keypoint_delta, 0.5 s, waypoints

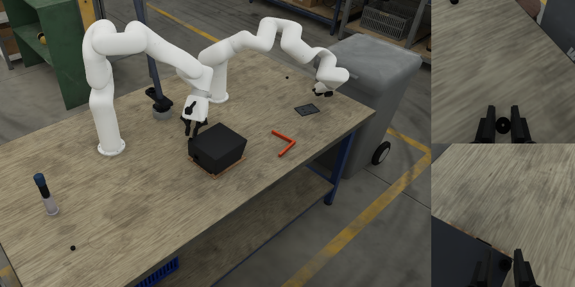R -91 1015 1266, -20 79 -58, -94 0 33, 23. L 588 1129 1765, -12 77 63, 98 1 18, 16. Camera 1172, 1 65 76, 100 -1 0

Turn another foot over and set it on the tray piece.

R536433460539548605539550624 L452461442436500488451485485
